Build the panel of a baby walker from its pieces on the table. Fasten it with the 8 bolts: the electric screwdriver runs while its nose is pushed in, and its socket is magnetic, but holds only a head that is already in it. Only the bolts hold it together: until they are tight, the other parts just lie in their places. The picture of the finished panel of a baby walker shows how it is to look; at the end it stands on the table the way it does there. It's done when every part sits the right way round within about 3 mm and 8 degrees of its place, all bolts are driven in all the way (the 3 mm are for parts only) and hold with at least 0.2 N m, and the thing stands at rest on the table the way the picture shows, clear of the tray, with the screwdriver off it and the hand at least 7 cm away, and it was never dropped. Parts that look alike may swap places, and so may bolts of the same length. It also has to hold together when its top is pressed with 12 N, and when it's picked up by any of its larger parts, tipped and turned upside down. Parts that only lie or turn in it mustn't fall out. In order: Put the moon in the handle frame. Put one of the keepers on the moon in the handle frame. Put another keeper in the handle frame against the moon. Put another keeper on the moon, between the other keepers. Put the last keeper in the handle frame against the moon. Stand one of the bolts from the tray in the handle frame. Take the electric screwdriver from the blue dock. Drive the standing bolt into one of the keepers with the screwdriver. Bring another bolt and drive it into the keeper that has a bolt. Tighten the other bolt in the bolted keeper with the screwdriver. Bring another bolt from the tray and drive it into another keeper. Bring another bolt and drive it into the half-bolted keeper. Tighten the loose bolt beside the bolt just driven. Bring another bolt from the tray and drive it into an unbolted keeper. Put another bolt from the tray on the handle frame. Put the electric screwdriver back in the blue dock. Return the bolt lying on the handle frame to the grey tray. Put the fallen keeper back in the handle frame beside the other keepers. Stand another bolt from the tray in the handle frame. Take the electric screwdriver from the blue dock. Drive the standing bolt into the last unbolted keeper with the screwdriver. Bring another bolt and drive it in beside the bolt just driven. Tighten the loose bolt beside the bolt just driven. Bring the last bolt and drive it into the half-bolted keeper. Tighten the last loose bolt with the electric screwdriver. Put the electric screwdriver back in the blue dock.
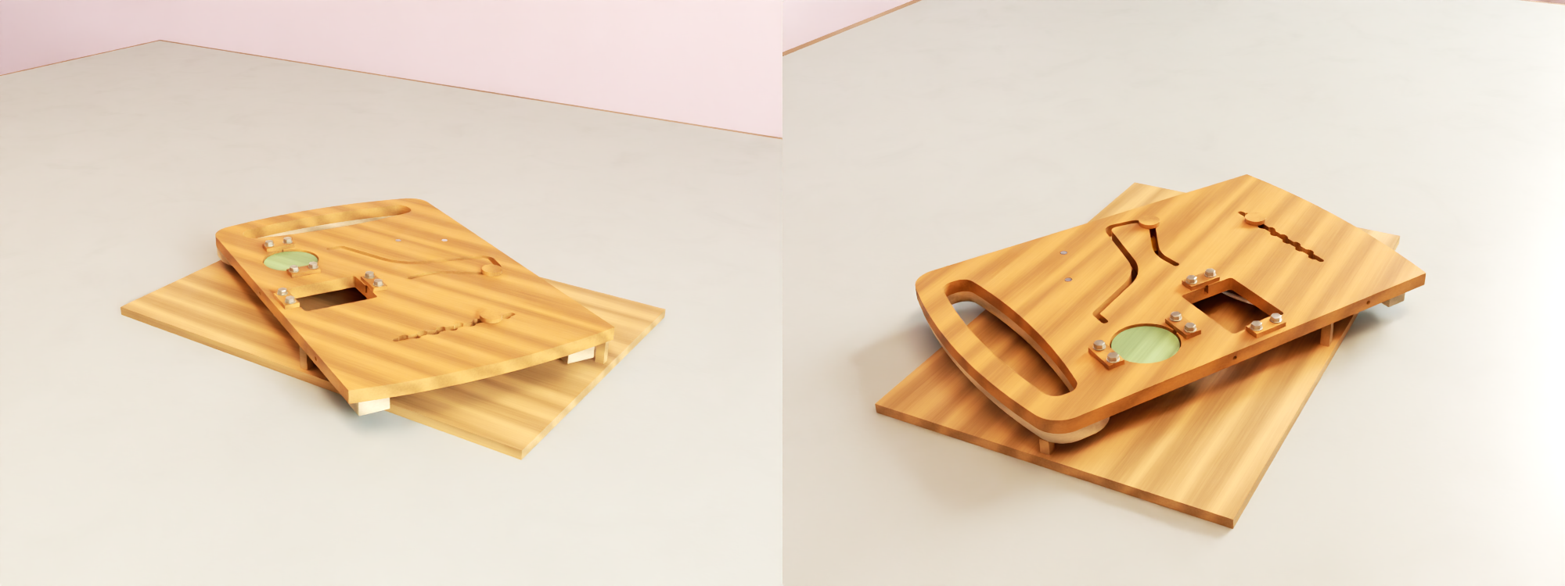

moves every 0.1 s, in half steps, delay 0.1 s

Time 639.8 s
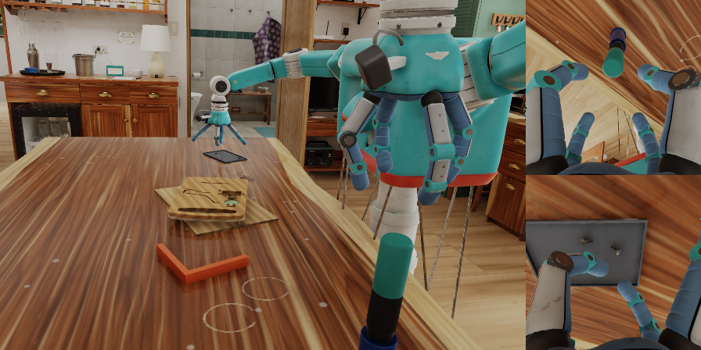C517 R459588628501600499511501599026t500480617i596500608m500519617r404500609e528512637 L529524345509600504401509486069t500542623i542500623m500459623r459500623e594478359

Rt500466501m500536500
Rt500481497m500521497
Rt500490497m500513496
Rt500494498
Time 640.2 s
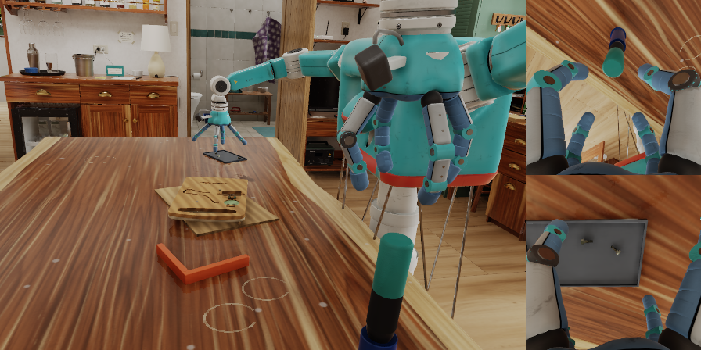C517 R459588628501600499511501599118t500434625i596500608m500565625r404500609e528512637 L529524345509600504401509486069t500542623i542500623m500459623r459500623e594478359

Rt500498499
Rt500499499
hold
hold
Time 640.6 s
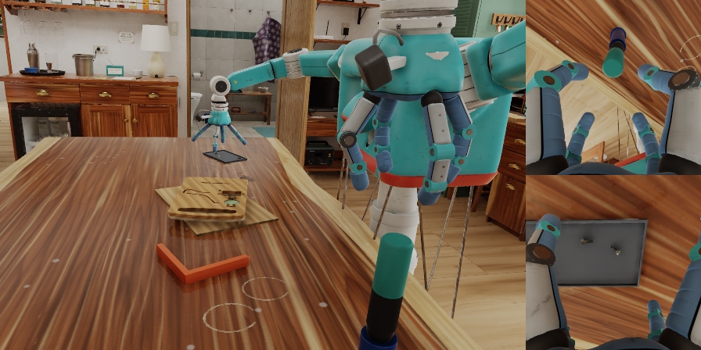C517 R459588628501600499511501599126t500429623i596500608m500572623r404500609e528512637 L529524345509600504401509486069t500542623i542500623m500459623r459500623e594478359

Rt500499500
Rt500502500m500497500
R500494494t500504501m500496501
R502490487t500508502i498500502m500490503r502500501
R502488480t500511503i495500504m500485504r505500504
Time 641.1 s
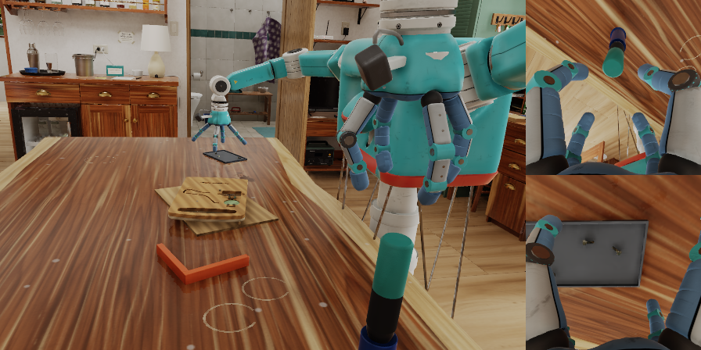C517 R459587627501600499511501599123t500432624i596500609m500568624r405500609e528512637 L529524345509600504401509486069t500542623i542500623m500459623r459500623e594478359

R503486476t500508502i495500504m500489503r505500504
R503484470t500506501i495500504m500491502r505500504
R505484469t500502500i495500504m500496500r505500504
R505484469500498500500t500503500i495500504m500495500r505500504
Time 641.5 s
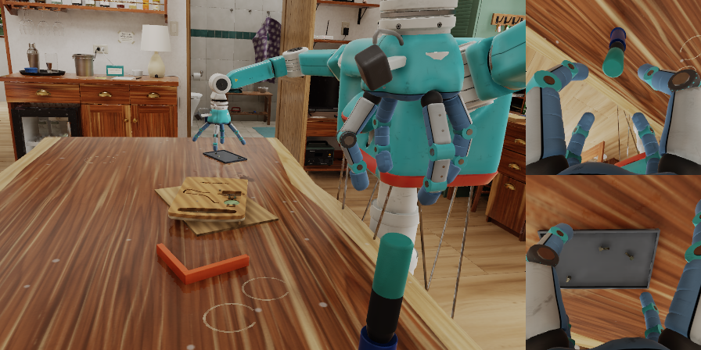C517 R460585622500600499511501599102t500441626i591500613m500557627r410500613e527511637 L529524345509600504401509486069t500542623i542500623m500459623r459500623e594478359

R504482467t500502499i494500504m500497499r506500504
R504482461t500505499i494500504m500495499r506500504
R503484453t500504499i494500503m500497499r505500503
R503484434t500506499i494500503m500494498r504500503
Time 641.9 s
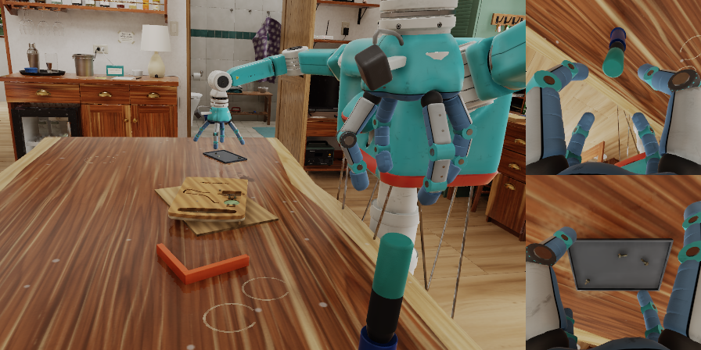C517 R461582612500600499510501599091t500446625i583500618m500550626r417500618e526510637 L529524345509600504401509486069t500542623i542500623m500459623r459500623e594478359

R505484414500498500500t500507499i494500503m500493498r503500502
R508488403t500508499i495500503m500492498r502500501
R508490405500498500500t500510498i496500502m500490497r498500499
R510494402500498500500t500511498m500489497r499500499
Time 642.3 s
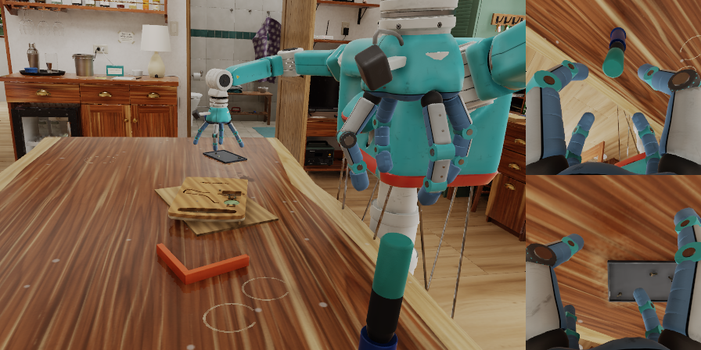C517 R462580592500600500509500600072t500455623i577500621m500541624r419500620e520512633 L529524345509600504401509486069t500542623i542500623m500459623r459500623e594478359

R509496400500496500500t500513498m500487497
R510498402t500512498m500488498r500500499
R509496400t500510498m500489498r502500501
R508494403498498501500t500509499m500491499r503500502
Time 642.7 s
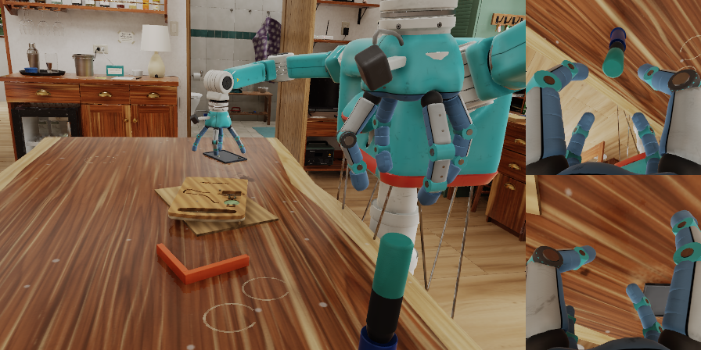C517 R463580573500600500507500600046t500469621i576500622m500529621r419500619e513515627 L529524345509600504401509486069t500542623i542500623m500459623r459500623e594478359

R508496403t500507500m500493499r505500502
R508494405500498500500t500506500m500494499r502500501
R508494403500496500500t500506499m500494499r501500500
R507494401t500505499m500494499r502500501
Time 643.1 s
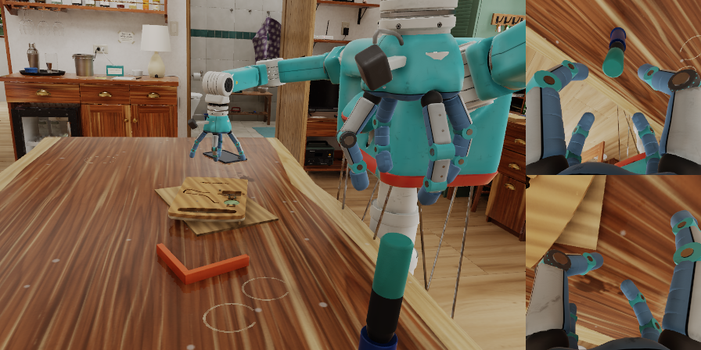C517 R465579551500600500506500600029t500478621i576500622m500520620r423500621e504520615 L529524345509600504401509486069t500542623i542500623m500459623r459500623e594478359

R507496401500498500500t500505499m500495499r502500501
R509498400500498500500m500496499
R510498402t500503500m500496500
R508494405498498501500t500503500m500497500
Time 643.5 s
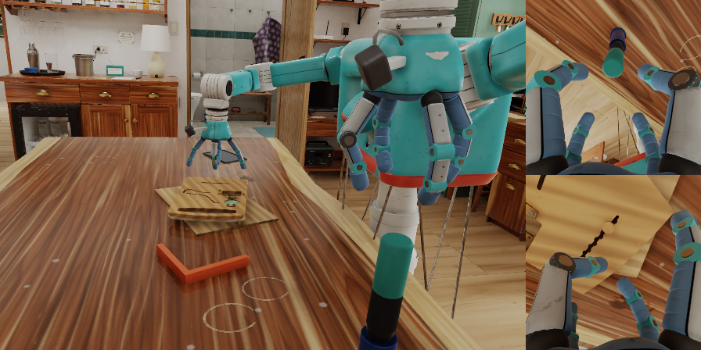C517 R466579529500600500504500600018t500483620i576500622m500514618r424500622e495523598 L529524345509600504401509486069t500542623i542500623m500459623r459500623e595478359

R508492405500496500500t500503500m500497500
R508494403t500503500m500496499
R508496403t500503500
R508496403498498501500t500503499m500497499
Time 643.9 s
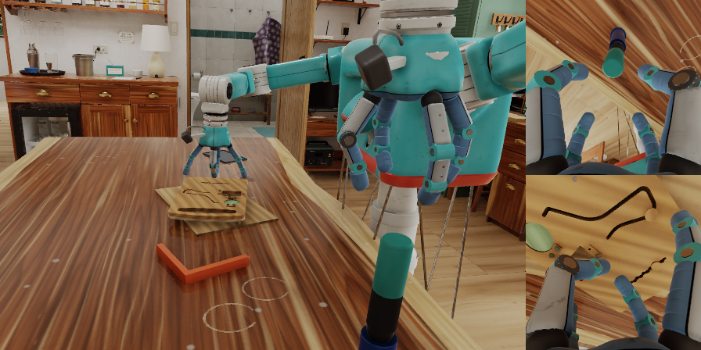C517 R468579508501600500502500600010t500487620i576500622m500510618r424500622e490524579 L529524345509600504401509486069t500542623i542500623m500459623r459500623e595478359

R507494401t500503500m500497500
R508492403499498503500
R508490403t500493504i516500490m500509505r484500490
R508490409500498500500m500510505
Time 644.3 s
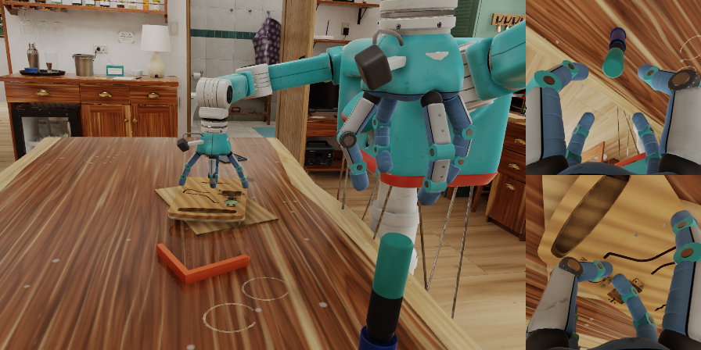C517 R469578486500600500501500600005t500490620i576500621m500508618r424500622e490523558 L529524345509600504401509486069t500542623i542500623m500459623r459500623e595478359

R508492422500498500500i514500491
R508494442i508500494r491500493
R505494465r493500495
R503494482i503500498
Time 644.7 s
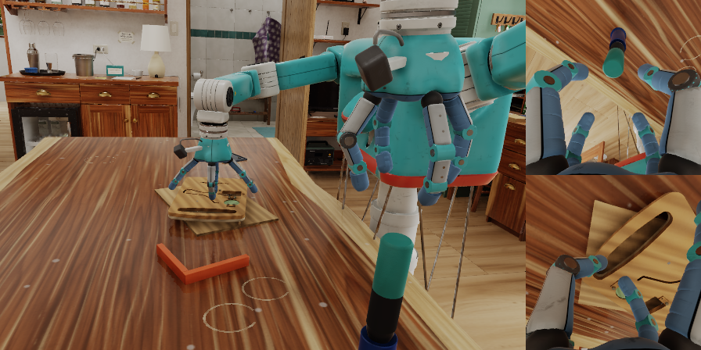C517 R471577470500600500500500600022t500482623i593500611m500517623r406500610e495520538 L529524345509600504401509486069t500542623i542500623m500459623r459500623e594478359

hold
Ri502500499
Ri502500499
hold
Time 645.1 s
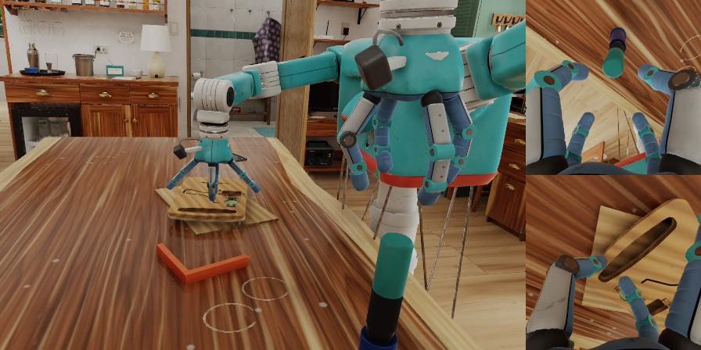C517 R471577469500600500500500600022t500482623i596500609m500517623r404500608e496520537 L529524345509600504401509486069t500542623i542500623m500459623r459500623e594478359

hold
hold
hold
hold
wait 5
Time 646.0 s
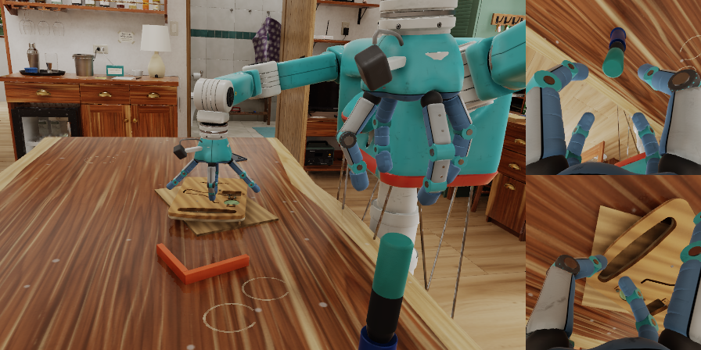C517 R471577469500600500500500600022t500482623i595500609m500517623r404500608e496520537 L529524345509600504401509486069t500542623i542500623m500459623r459500623e594478359

hold
R502504499
R502514499
R502524499
R500530500
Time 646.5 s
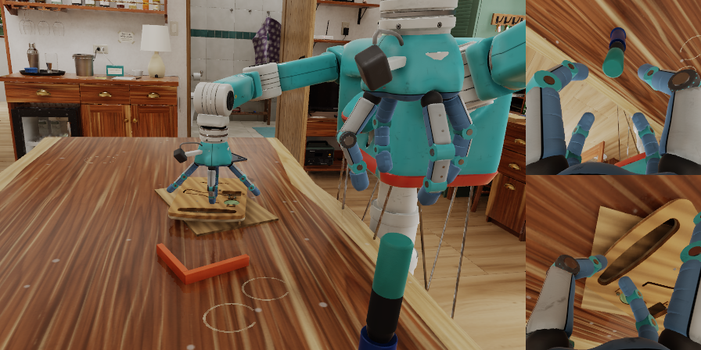C517 R471581469500600500500500600022t500482623i595500609m500517623r404500608e496522537 L529524345509600504401509486069t500542623i542500623m500459623r459500623e594478359

R501532497
R502532499
R502528499
R500524500
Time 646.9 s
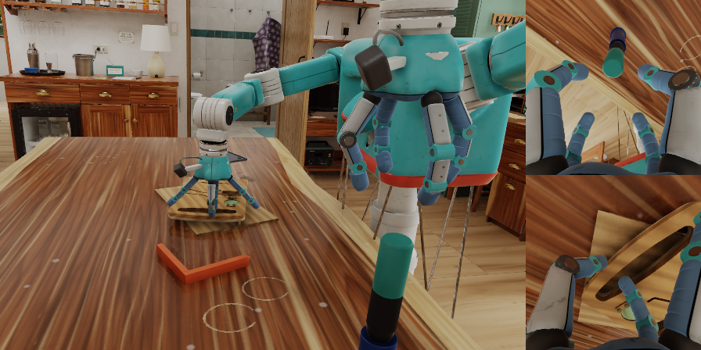C517 R471588469500600500500500600022t500482623i595500609m500517623r404500608e498525536 L529524345509600504401509486069t500542623i542500623m500459623r459500623e594478359

R503518501
R504510501
hold
hold
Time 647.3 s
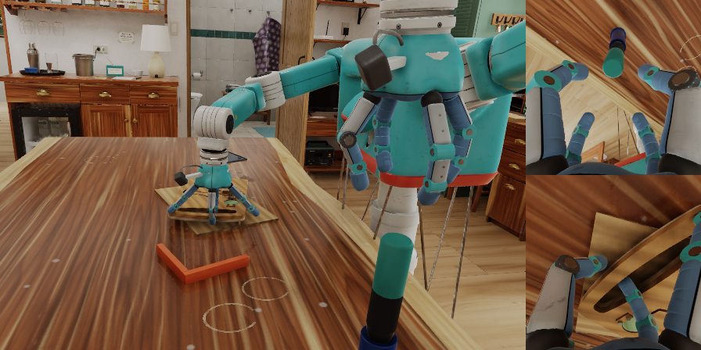C517 R471591469500600500500500600022t500482623i595500609m500517623r404500608e498527535 L529524345509600504401509486069t500542623i542500623m500459623r459500623e594478359

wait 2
Rm500501501
hold
Rm500502501
Rm500501500
Rt500505500m500495500
R500498500
Rt500505500m500494500
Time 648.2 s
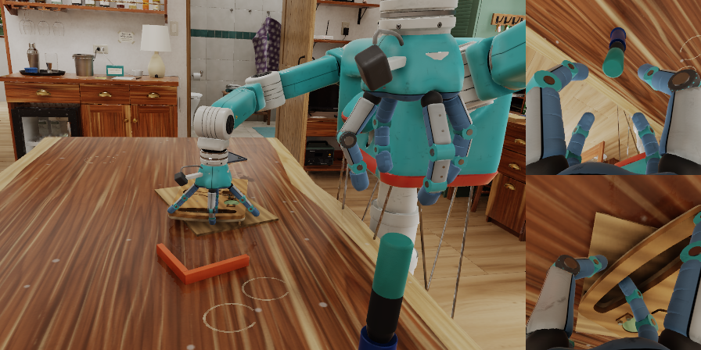C517 R471591469500600500500500600020t500483623i595500609m500517623r404500608e498527535 L529524345509600504401509486069t500542623i542500623m500459623r459500623e594478359

Rt500505500m500494500
Rt500505500m500499499
Rt500503498m500493496
Rt500511493i499500501m500481489r502500502
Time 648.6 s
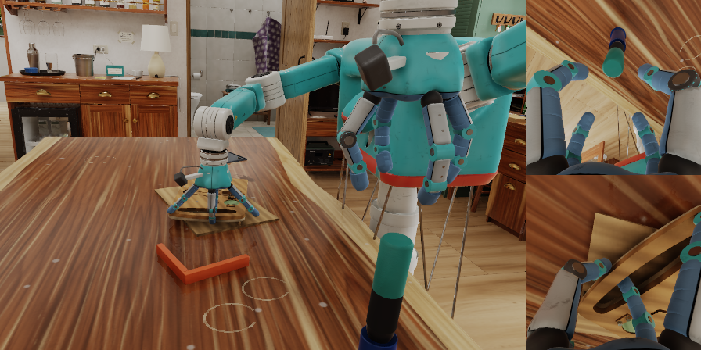C517 R471592469500600500500500600010t500489624i595500609m500513624r404500608e498527535 L529524345509600504401509486069t500542623i542500623m500459623r459500623e594478359

Rt500519487i496500503m500470480r505500504
Rt500520486i494500505m500469478r505500504
Rt500519487m500471479r505500504
Ri495500504m500471477r505500504
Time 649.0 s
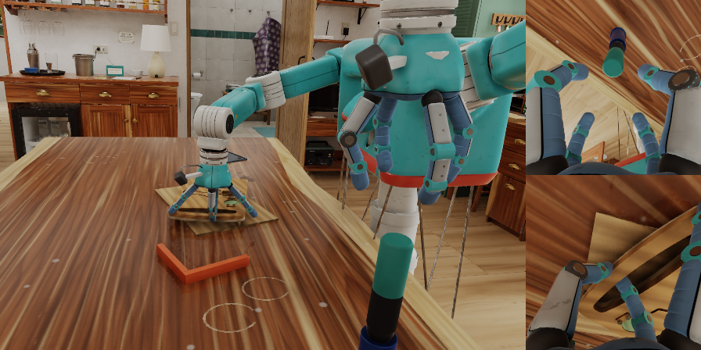C517 R471591469500600500500500600003t500493620i592500612m500509622r408500612e498527535 L529524345509600504401509486069t500542623i542500623m500459623r459500623e594478359

Ri495500504r505500504
Ri494500504m500471478r506500504
Rr506500504
hold
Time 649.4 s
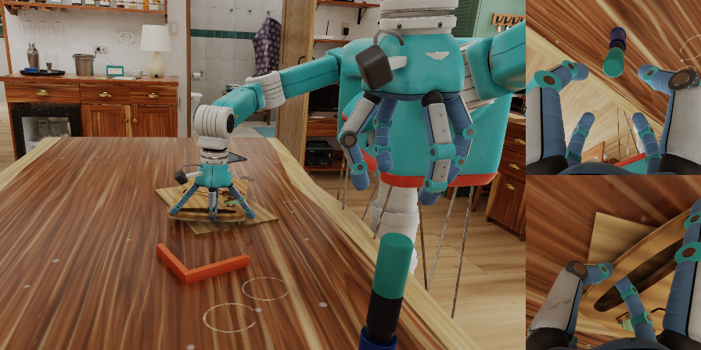C517 R471591469499600499500501600002t500493621i588500615m500508622r414500617e498527536 L529524345509600504401509486069t500542623i542500623m500459623r459500623e594478359

Ri494500504r504500502
R500502500499500498500i494500503 L500498500
Ri495500503r503500501
Ri496500502r504500502
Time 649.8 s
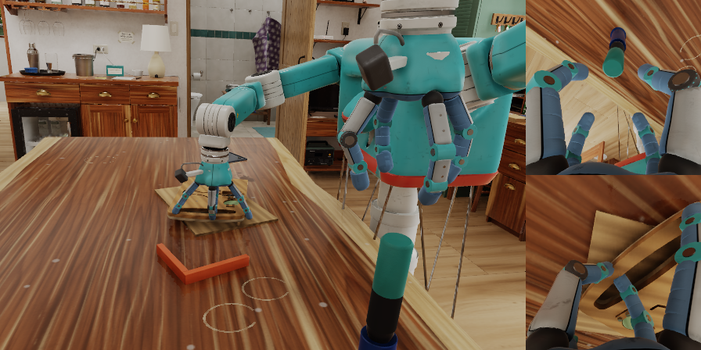C517 R471590469498600499500501600003t500492621i582500619m500508622r419500619e498526536 L529524345509600504401509486069t500542623i542500623m500459623r459500623e594478359

Ri495500502r504500502
Rr504500502
Ri495500503m500473479
hold
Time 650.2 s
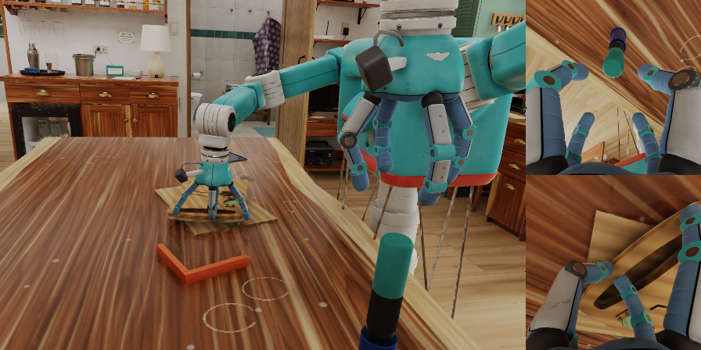C517 R471590469498600499500501600003t500491622i582500619m500508622r423500621e498526536 L529524345509600504401509486069t500542623i542500623m500459623r459500623e594478359

Ri495500503
hold
Ri497500502
Ri496500502m500473478
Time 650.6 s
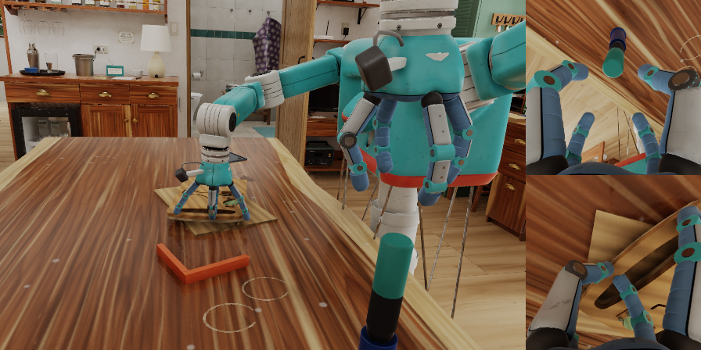C517 R471590469497600499500501600002t500492621i581500620m500507622r424500622e498526537 L529524345509600504401509486069t500542623i542500623m500459623r459500623e594478359

R501504502i497500502
Ri498500501
Rm500473479
Ri498500501
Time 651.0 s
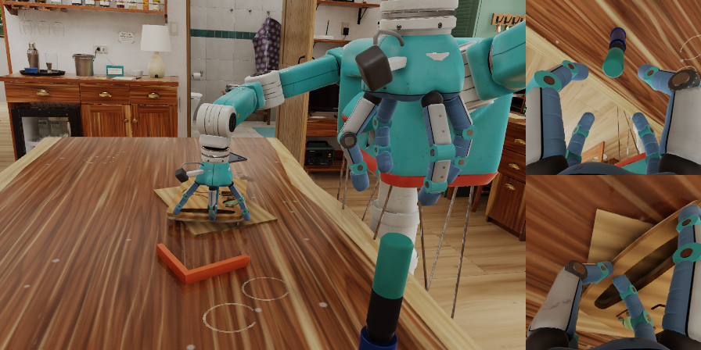C517 R471590469497600499500501600002t500492622i582500619m500507621r424500622e498526537 L529524345509600504401509486069t500542623i542500623m500459623r459500623e594478359

Ri497500501
hold
Ri496500502
Ri494500503
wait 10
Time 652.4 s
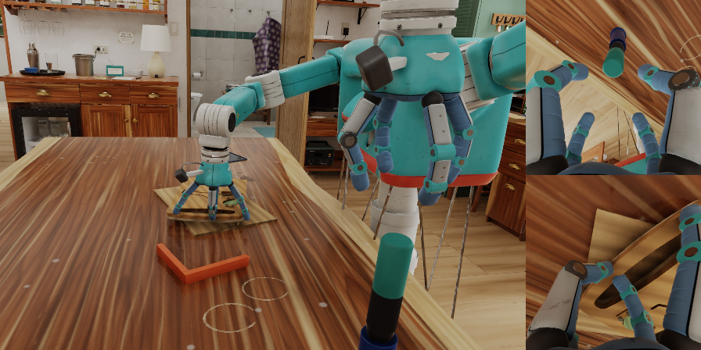C517 R471590469498600499500501600002t500492622i582500619m500507621r424500622e498526536 L529524345509600504401509486069t500542623i542500623m500459623r459500623e594478359

hold
Ri494500503
hold
hold
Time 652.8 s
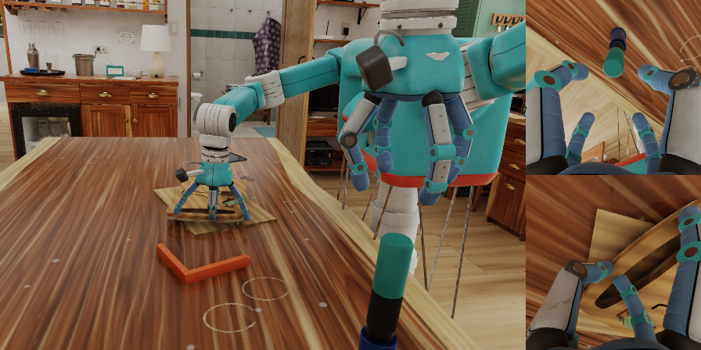C517 R471590469497600499500501600002t500491622i581500619m500507621r424500622e498526536 L529524345509600504401509486069t500542623i542500623m500459623r459500623e594478359

R501502502
R501500502
R501494502498500494500
R499490503496500493500
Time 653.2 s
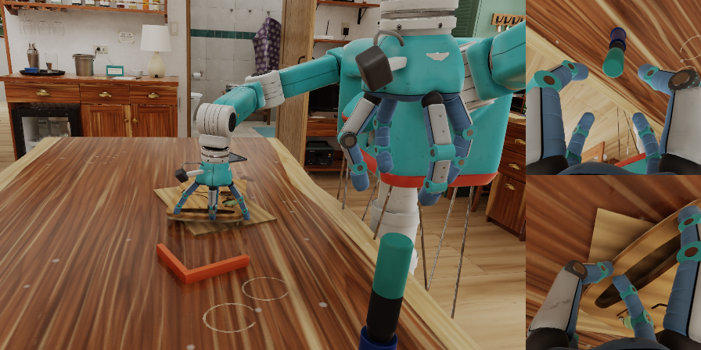C517 R471590469498600498500502600002t500492622i580500619m500508622r424500622e498526537 L529524345509600504401509486069t500542623i542500623m500459623r459500623e594478359

R499486503496500493500
R501490502494500494500t500513491
R499476503492500494500t500510493m500478482
R498466507489500493500
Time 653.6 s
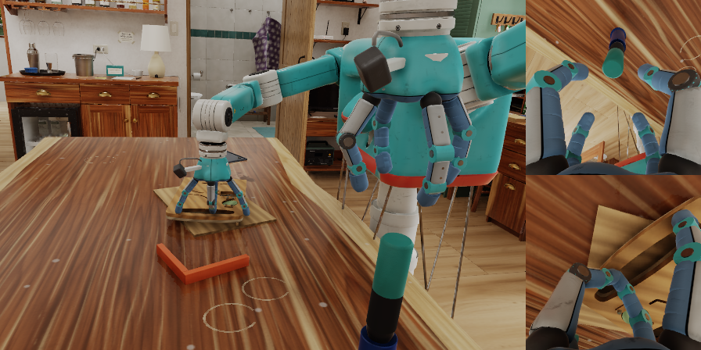C517 R471587469502600494500506600000t500500617i576500622m500503620r424500622e496526540 L528525345509600504401509486069t500542623i542500623m500459623r459500623e594478359

R502506499503500503500
Rt500510493m500477481
L501500497
hold
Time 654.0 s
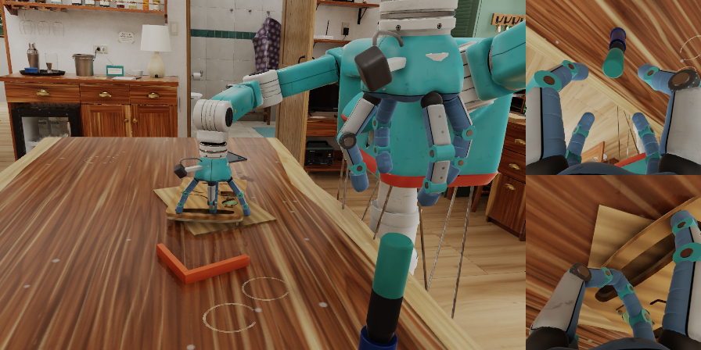C517 R471588469501600495500505600000t500500617i576500622m500503620r424500622e497526539 L529525344509600504401509486069t500542623i542500623m500459623r459500623e594478359

hold
hold
hold
hold
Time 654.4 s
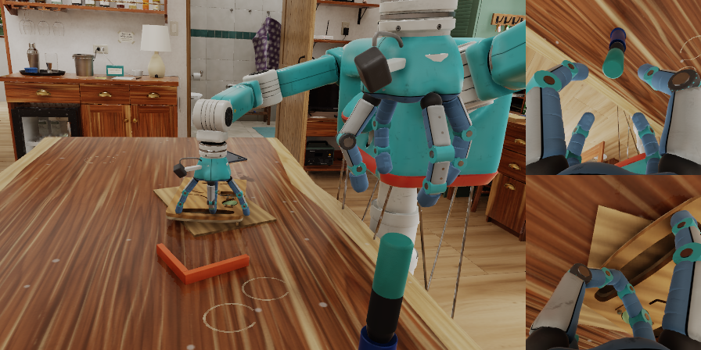C517 R471588469501600495500505600000t500501617i575500622m500503620r424500622e497526539 L528525345509600504401509486069t500542623i542500623m500459623r459500623e594478359

hold
hold
hold
hold
hold
hold
hold
hold
Rt500509494m500476480
hold
hold
hold
Rt500509494
hold
hold
Rt500509493
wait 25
R503492501
R503484501
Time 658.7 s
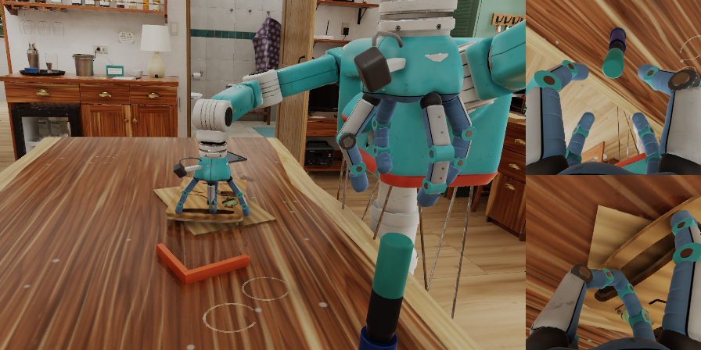C517 R471588469501600495500505600000t500501617i575500622m500504621r424500622e497526539 L528525345509600504401509486069t500542623i542500623m500459623r459500623e594478359

R500476500
R500472500
R502470499
R502470499
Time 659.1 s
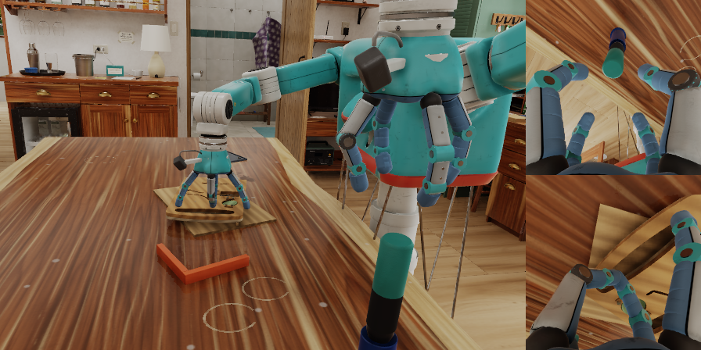C517 R471583469501600495500505600000t500501617i575500622m500504621r424500622e496524539 L528525345509600504401509486069t500542623i542500623m500459623r459500623e594478359

R502476499
hold
hold
hold
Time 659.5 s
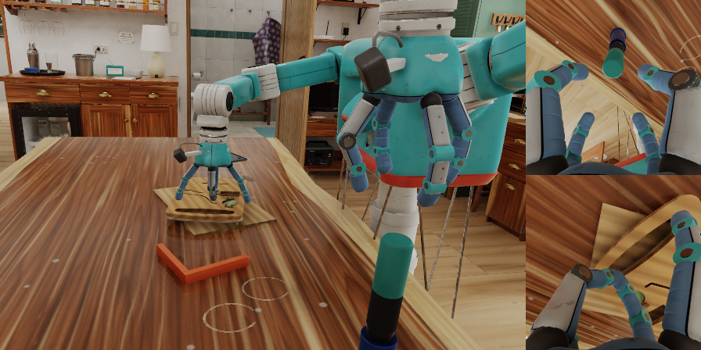C517 R471580469501600495500505600000t500501617i575500622m500504621r424500622e495522540 L528525345509600504401509486069t500542623i542500623m500459623r459500623e594478359

hold
R502496499
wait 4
R503494501500502500500t500508494i501500500m500477481r499500500
R503490501503506501500t500502499i508500496m500486490r492500496
R501486502504514501500t500489505i517500490m500503500r485500491
R503482501505522503500t500479506m500519503r486500491
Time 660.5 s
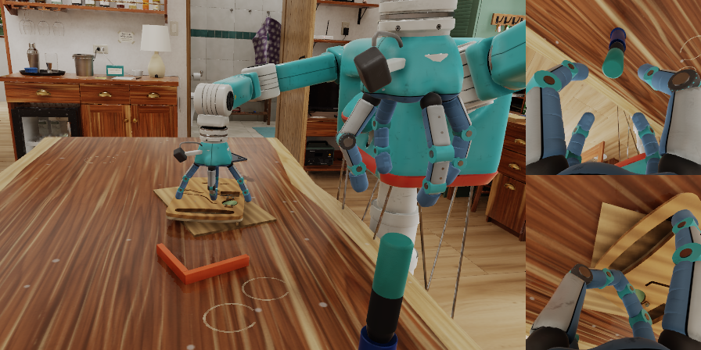C517 R471579469500600496504504600000t500501617i580500620m500504621r420500620e495521539 L528525345509600504401509486069t500542623i542500623m500459623r459500623e594478359

R505482509505532503500t500485506i513500490m500511502r489500492
R511486528505548503500t500484503i506500495m500516502r492500493
R519492544503564501500t500495501m500506501
R525498557502572499500t500489500i503500497m500512500
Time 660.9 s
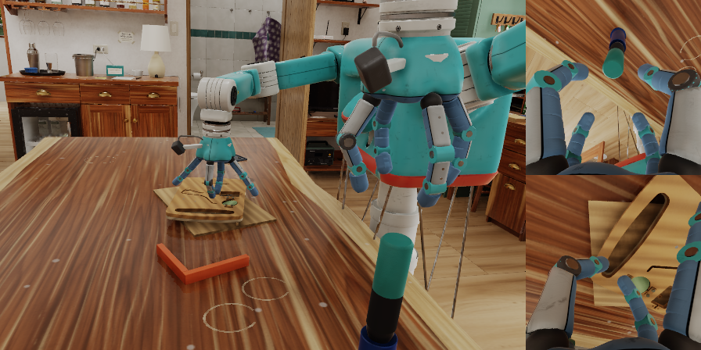C517 R472576472498600500528501596021t500483623i593500611m500517623r407500611e494520542 L529525344509600504401509486069t500542623i542500623m500459623r459500623e594478359

R526502561500574500500t500496500i503500497m500504500e488526565
R524502561500576500500t500489500i503500497m500511500
R524502561499576498500t500496500i502500498m500504500
R526500561499576498500t500489500m500512500
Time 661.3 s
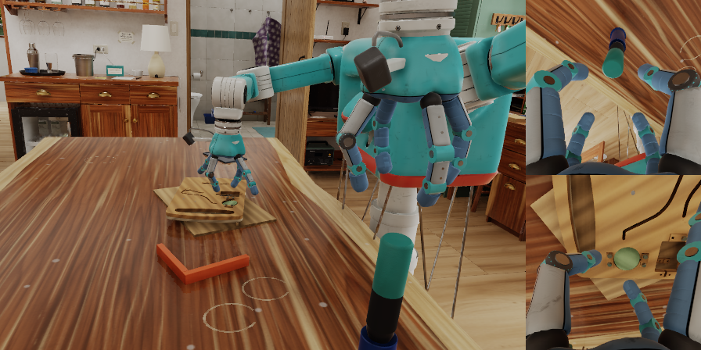C517 R477577485498600501574501567040t500473623i593500611m500526623r404500608e491525556 L528525345509600504401509486069t500542623i542500623m500459623r459500623e594478359

R526502559502574499500t500496500m500505500
R521502552502566499500t500490500i502500498m500510500
R516502543502554499500t500496500m500504500
R510500530500536500500t500494500i502500498m500506500
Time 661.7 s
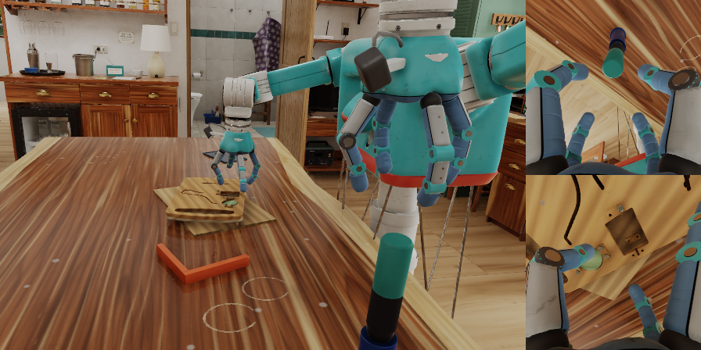C517 R482578498499600502598501518058t500464623i592500612m500535624r404500608e491529569 L528525345509600504401509486069t500542623i542500623m500459623r459500623e594478359

R508498516500520500500i504500496
R504498507
hold
hold
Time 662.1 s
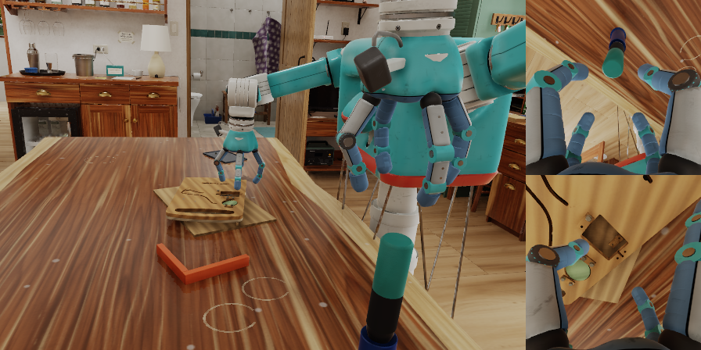C517 R484579502499600502600501500069t500459623i592500613m500541624r404500608e492531573 L528525345509600504401509486069t500542623i542500623m500459623r459500623e594478359

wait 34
Ri503500497m500501500
Rt500494501m500507501
Rt500483502m500517502
Rt500474501i506500495m500526501
Rt500476498m500524498
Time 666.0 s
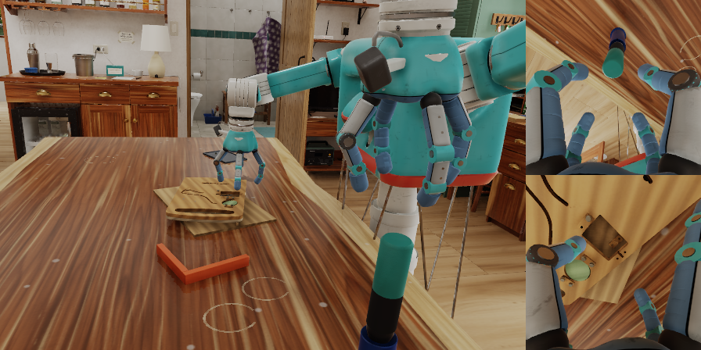C517 R484579502499600502600501500083t500451625i591500613m500548625r404500608e492531573 L528525345509600504401509486069t500542623i542500623m500459623r459500623e594478359

Rm500516497
Ri502500498
hold
Rt500499500
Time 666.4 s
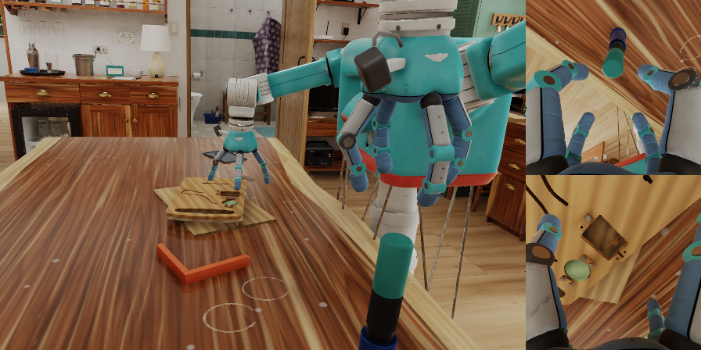C517 R484579502499600502600501500126t500428623i597500608m500572623r404500608e492531573 L528525345509600504401509486069t500542623i542500623m500459623r459500623e594478359

hold
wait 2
R503498501t500504500m500497500
R509500501t500505502i499500501m500493503
R516506503t500508503i495500504m500487504r502500502
